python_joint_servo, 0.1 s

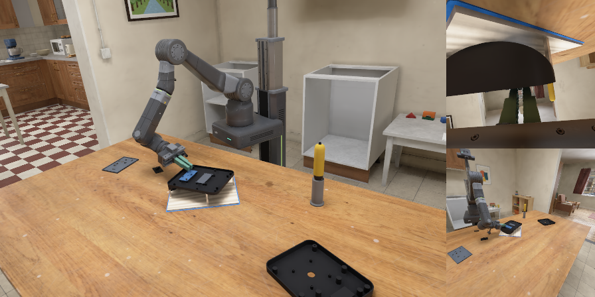R joints -10 64 75 71 81 44, 500 269 81, -31 89 -32, -95 -31 7, 6. Torso joints 449. Base. Camera 931 1305 630, -46 -79 -40, -85 53 -8
arm.servo_j([-0.180, 1.123, 1.316, 1.231, 1.422, 0.774])
arm.gripper.move(0.006)
torso.move(0.449)
base.move(0.000, 0.000, 0.000)

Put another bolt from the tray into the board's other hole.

arm.servo_j([-0.181, 1.121, 1.318, 1.231, 1.419, 0.772])
arm.gripper.move(0.017)
